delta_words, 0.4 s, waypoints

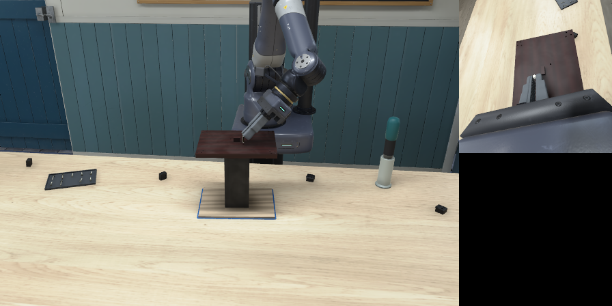R 44 429 1017, -68 72 -15, -16 5 99, 6. Base. Camera 649, 0 43 90, 100 1 0

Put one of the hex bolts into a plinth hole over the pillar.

R down 3 near 1 close 6 B500500500
